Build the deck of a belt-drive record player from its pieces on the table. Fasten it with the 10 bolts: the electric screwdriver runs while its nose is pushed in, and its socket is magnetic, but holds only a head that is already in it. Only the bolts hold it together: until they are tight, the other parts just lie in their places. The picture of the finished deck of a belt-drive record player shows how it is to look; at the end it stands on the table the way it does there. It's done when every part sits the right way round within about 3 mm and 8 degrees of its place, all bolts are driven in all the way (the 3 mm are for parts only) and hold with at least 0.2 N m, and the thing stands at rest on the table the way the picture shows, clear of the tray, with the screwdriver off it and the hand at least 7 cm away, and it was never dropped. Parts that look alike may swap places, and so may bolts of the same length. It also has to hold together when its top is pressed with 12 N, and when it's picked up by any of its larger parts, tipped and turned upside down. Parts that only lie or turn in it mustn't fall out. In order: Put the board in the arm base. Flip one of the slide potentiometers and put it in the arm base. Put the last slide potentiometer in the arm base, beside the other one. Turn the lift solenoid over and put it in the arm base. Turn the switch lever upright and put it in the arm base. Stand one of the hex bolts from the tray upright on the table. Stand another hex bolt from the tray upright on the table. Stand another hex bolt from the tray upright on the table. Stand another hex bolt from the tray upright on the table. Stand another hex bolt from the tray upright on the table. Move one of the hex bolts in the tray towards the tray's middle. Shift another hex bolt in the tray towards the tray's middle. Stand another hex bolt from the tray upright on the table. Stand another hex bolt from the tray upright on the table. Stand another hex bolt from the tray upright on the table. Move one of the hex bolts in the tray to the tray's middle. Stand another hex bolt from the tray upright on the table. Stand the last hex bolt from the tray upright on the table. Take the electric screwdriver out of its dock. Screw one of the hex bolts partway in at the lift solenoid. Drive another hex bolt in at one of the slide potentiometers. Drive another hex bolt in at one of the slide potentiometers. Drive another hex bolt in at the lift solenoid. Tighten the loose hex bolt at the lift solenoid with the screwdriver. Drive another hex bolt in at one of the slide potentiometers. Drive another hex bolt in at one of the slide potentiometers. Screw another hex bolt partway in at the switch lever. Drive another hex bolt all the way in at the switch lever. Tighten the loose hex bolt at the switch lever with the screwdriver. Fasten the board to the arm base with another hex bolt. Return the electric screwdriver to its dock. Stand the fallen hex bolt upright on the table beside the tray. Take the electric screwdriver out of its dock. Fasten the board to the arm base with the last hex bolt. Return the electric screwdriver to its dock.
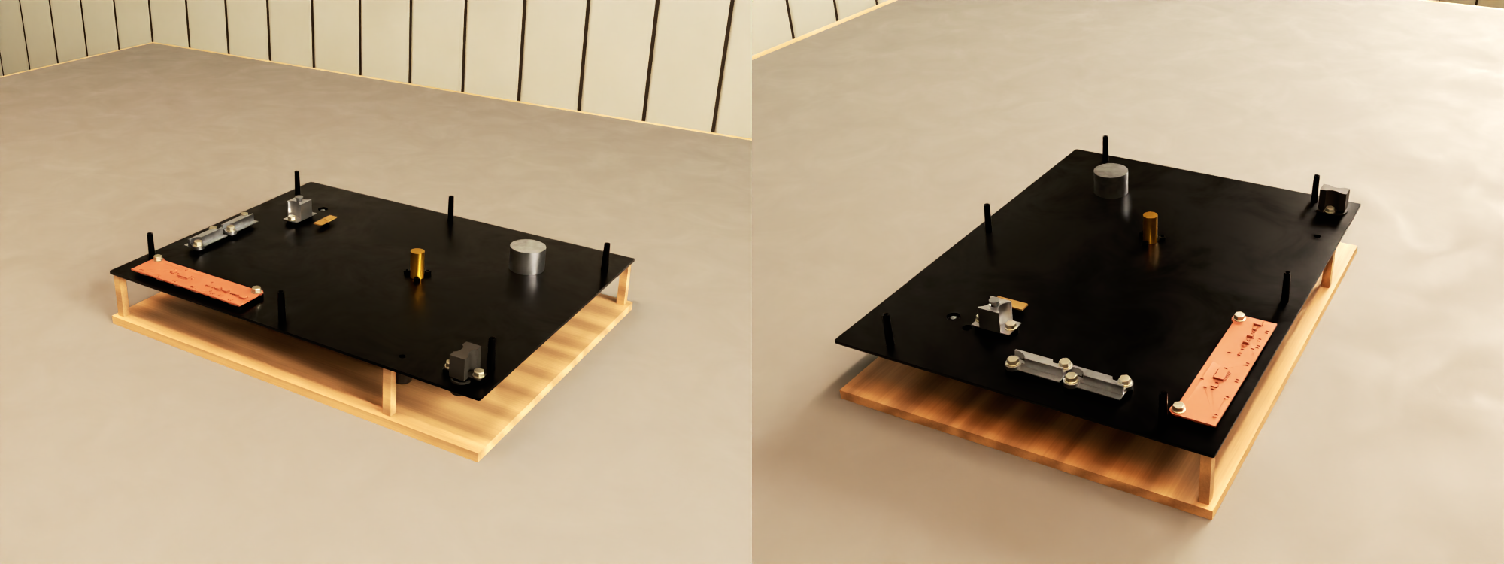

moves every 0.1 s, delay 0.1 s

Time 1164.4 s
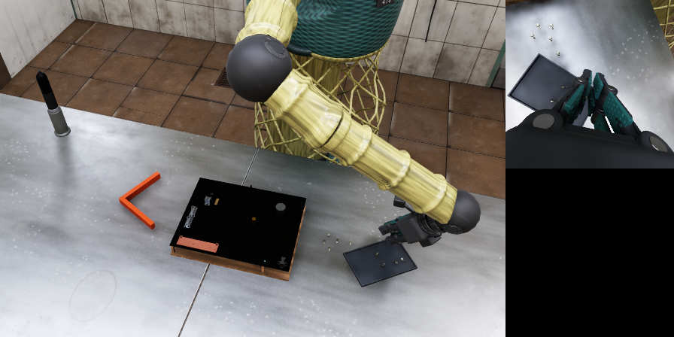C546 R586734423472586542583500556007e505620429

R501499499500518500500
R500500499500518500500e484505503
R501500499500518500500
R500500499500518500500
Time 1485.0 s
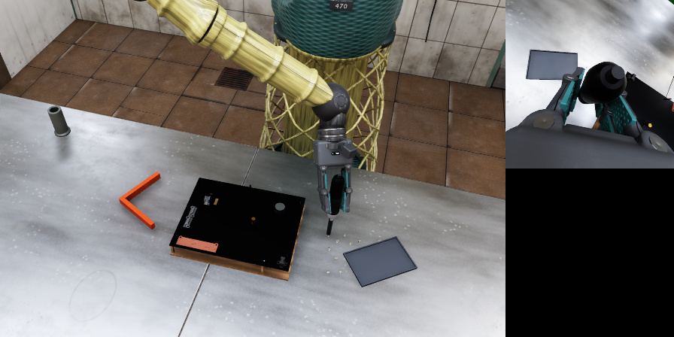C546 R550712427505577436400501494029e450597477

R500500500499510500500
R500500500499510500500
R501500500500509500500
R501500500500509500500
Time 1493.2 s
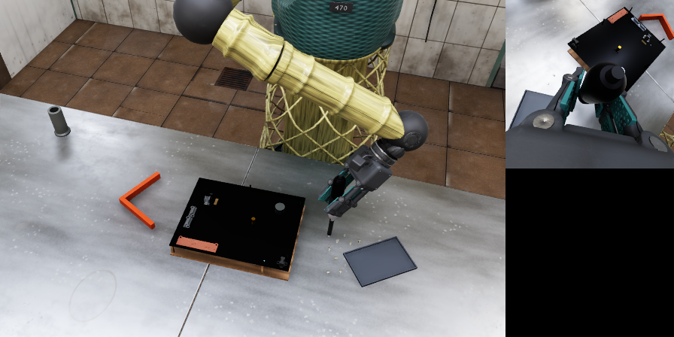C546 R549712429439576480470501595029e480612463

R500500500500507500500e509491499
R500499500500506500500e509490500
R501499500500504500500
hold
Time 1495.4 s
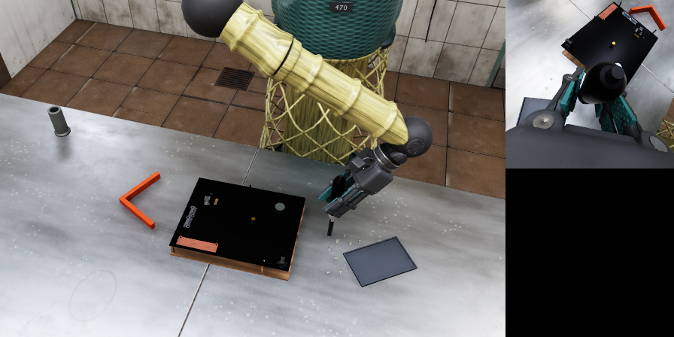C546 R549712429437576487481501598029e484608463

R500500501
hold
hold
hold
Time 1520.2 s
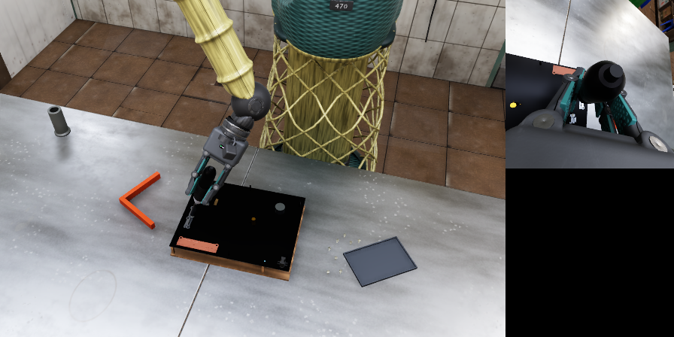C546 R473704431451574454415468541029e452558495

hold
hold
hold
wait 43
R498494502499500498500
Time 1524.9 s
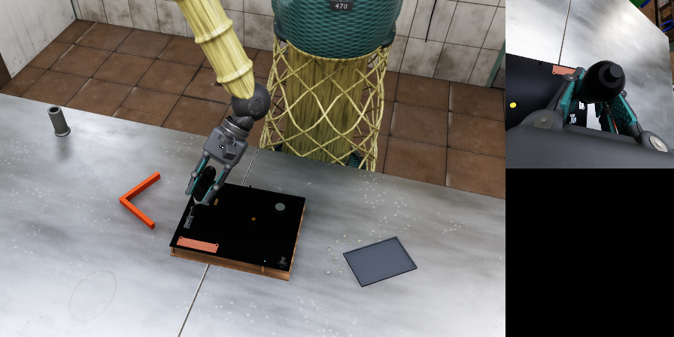C546 R473704431451574454415468541029e452558495

R495486503497500495500
R491480506495500491500e466492532
R488477507494500489500
R494478505496499491500
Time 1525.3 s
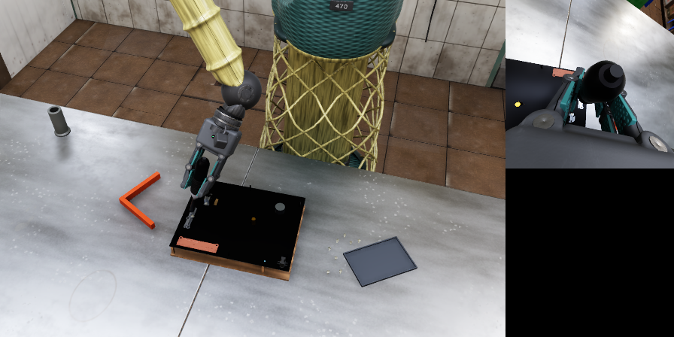C546 R471698432457575450412479543029e445555502

R506480500498498495500
R523484495499495498500e503492505
R537486492499491499500
R545490491499489498500
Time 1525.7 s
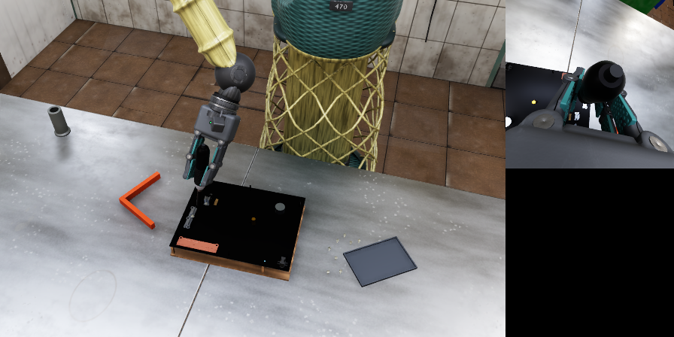C546 R476690432466576445409487538029e438552511

R549493490499488497500e514499488
R551498489499487497500
R552501489499486497500
R553503489499486497500e516508482
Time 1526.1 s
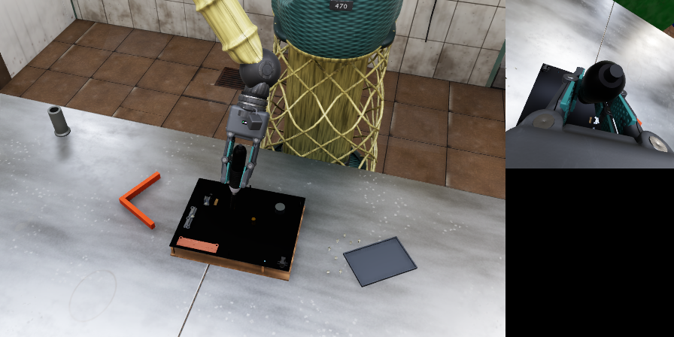C546 R496688427479577439403490522029e445550506

R552504490499487497500
R551507491500487496500
R550511491500487496500e514516479
R549513491499487497500
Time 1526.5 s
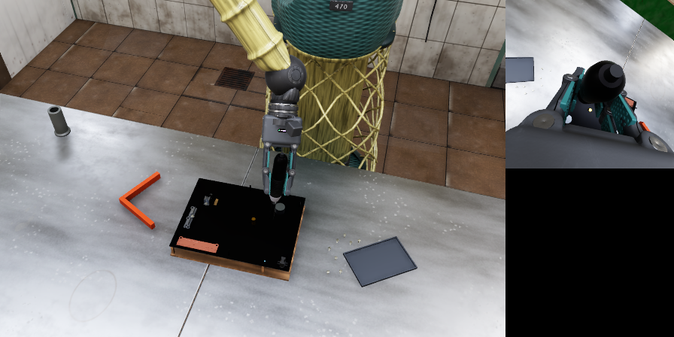C546 R518691423494577436400495503029e453554497

R548514491499487497500
R546517492500488497500e515522478
R545519492500489497500
R537519493500490497500
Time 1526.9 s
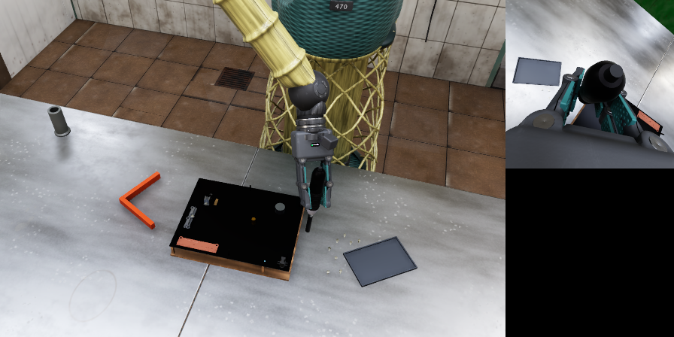C546 R539698419508577436401498485029e461561488

R527517495500493498500
R516515498500496499500
R509513500500497499500
R504508500
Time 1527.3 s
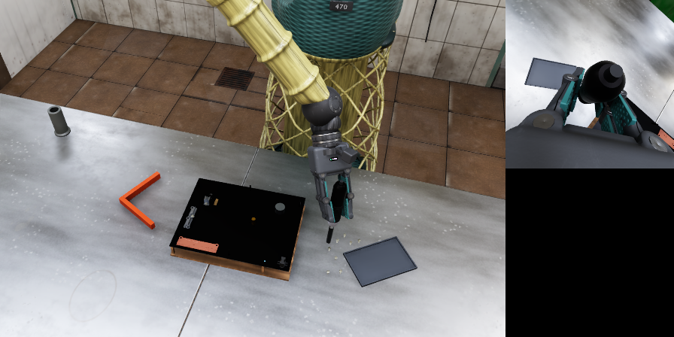C546 R549706417515577438403500476029e466570480

R501503500
hold
hold
hold
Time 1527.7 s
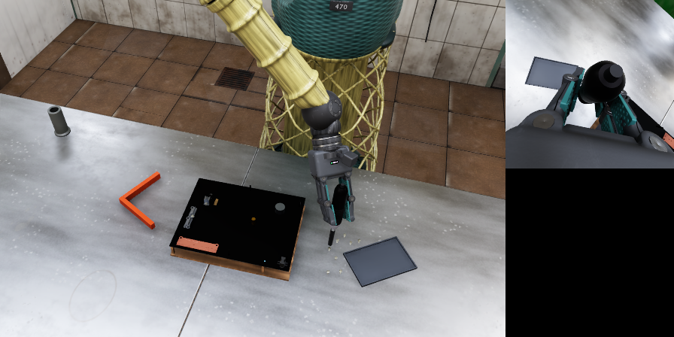C546 R550707417517577438403501475029e466572479

hold
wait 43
R501502501e496505499
R501505502
R500506502
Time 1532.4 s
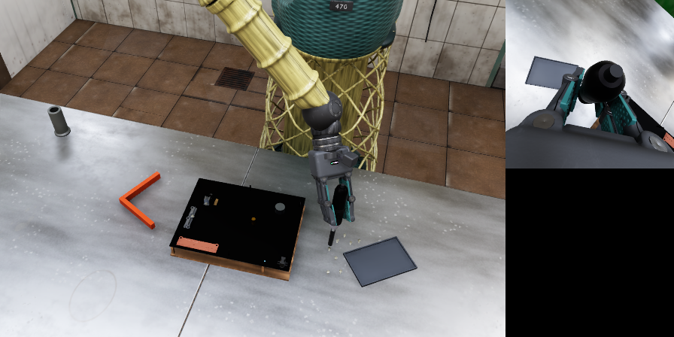C546 R550708417517577438403501475029e465573479

R499505501
R500504501
R500504501
R500503500
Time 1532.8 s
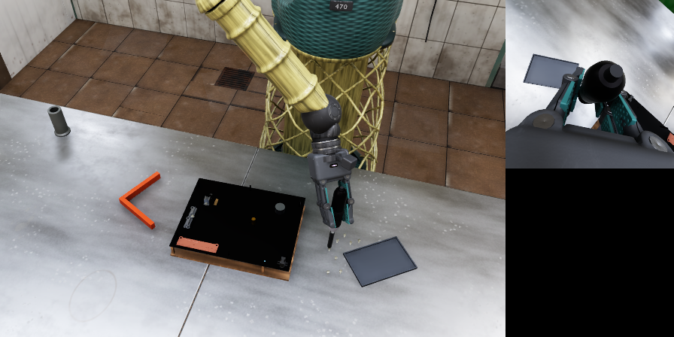C546 R550711417517577438403501475029e465576478

R500502500
R501500500
hold
hold
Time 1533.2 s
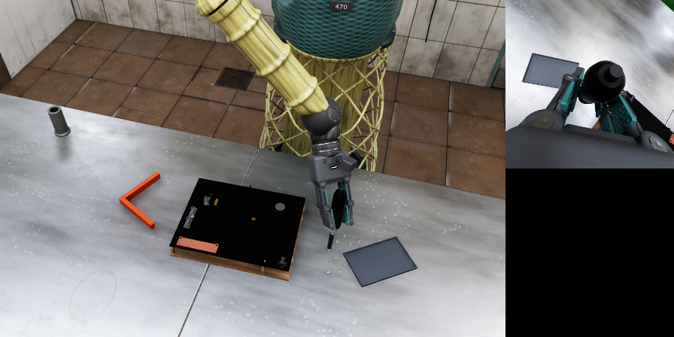C546 R550712417517577438403501475029e465577477

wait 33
R501499501
R500500501
R500500501
hold
hold
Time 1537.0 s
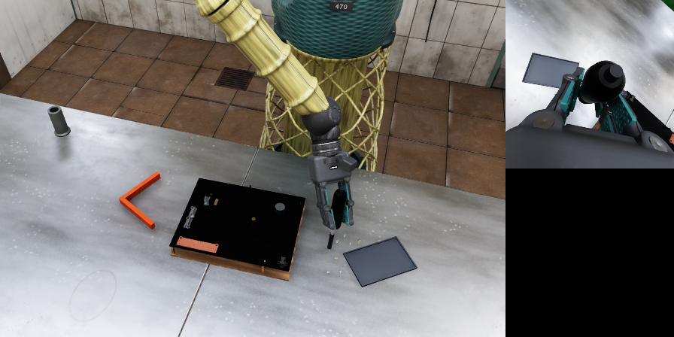C546 R550712417517577438403501475029e465577477

hold
hold
hold
hold
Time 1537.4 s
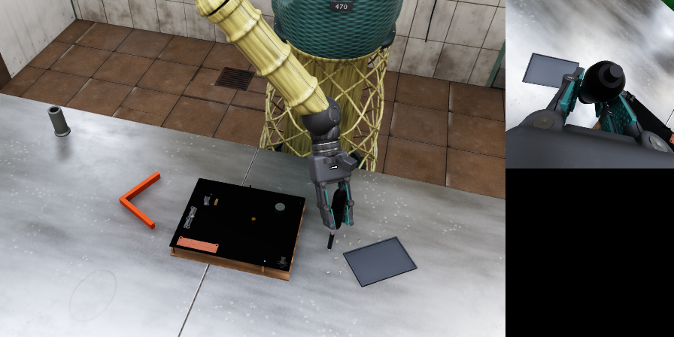C546 R550712417517577438403501475029e465577477

hold
hold
hold
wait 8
R501500500
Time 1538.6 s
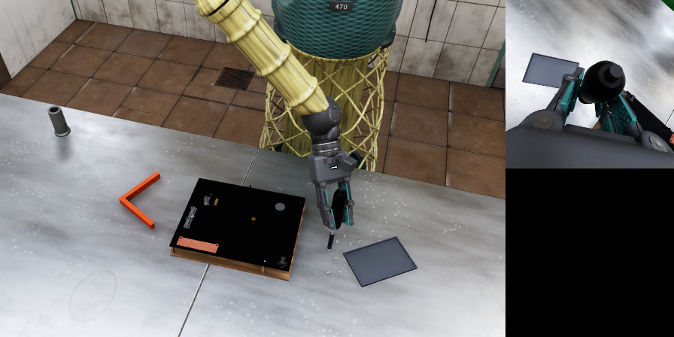C546 R550712417517577438403501475029e465577477

hold
hold
hold
hold
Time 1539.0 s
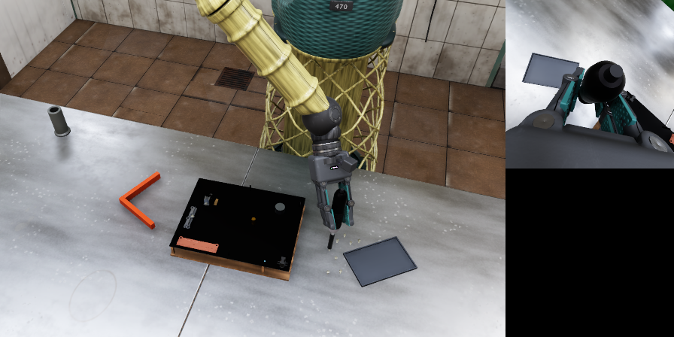C546 R550712417516577438403501475029e465577477

hold
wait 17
R500499500
R500497501
R500494501
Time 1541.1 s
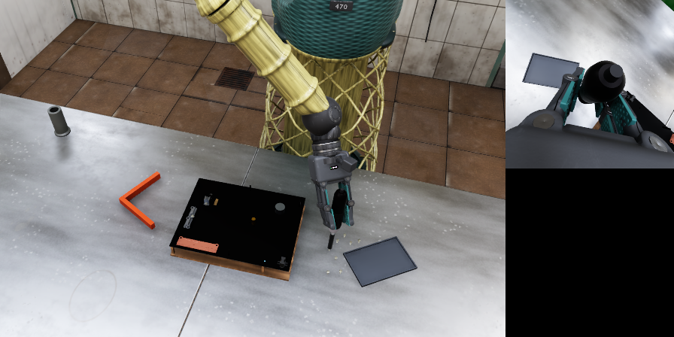C546 R550712417517577438403501475029e465577477

R501491500
R501491500500499500500
R500494500500497500500
R500497500500494500500
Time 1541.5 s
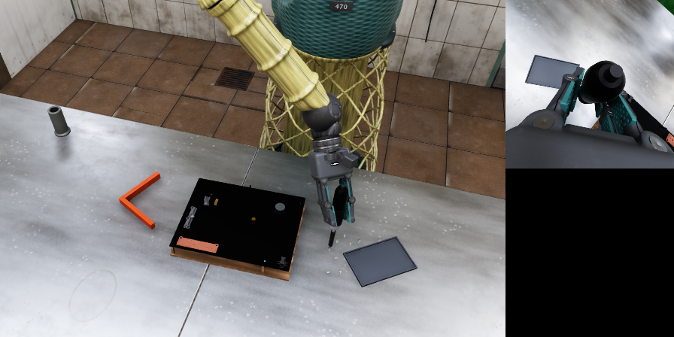C546 R550709417517577438403501474029e465574478

R500497500500490499500
R500497500500488499500
R500496500500487500500
R501497499500488500500
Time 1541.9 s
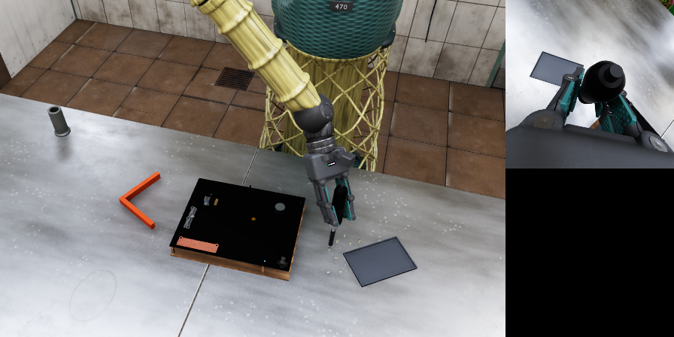C546 R550708417527576441408502460029e462573480

R501498499500490500500
R500499500500493499500
R500498501500495499500
R500498501500497500500
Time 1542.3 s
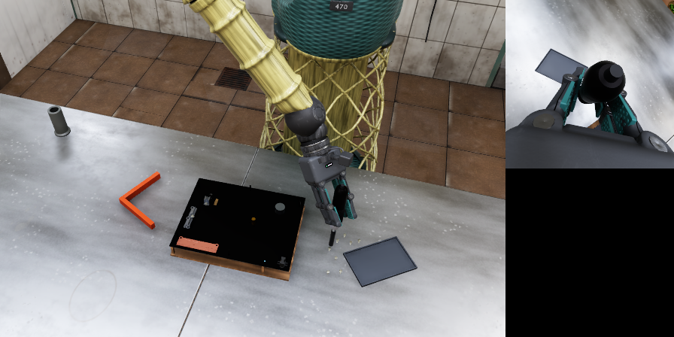C546 R550708417535576445414502449029e459573482

hold
hold
hold
hold
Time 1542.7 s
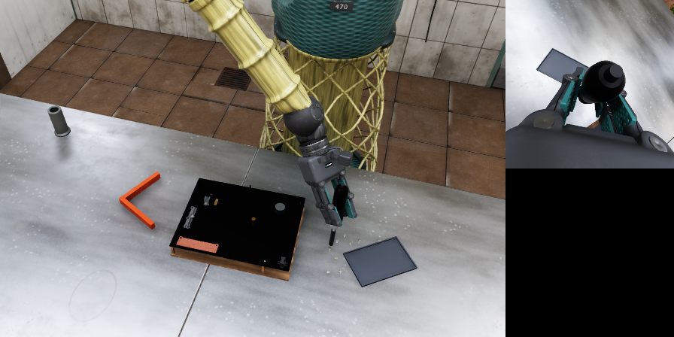C546 R550707417535576446415502447029e459572482

hold
hold
hold
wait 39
R500502501
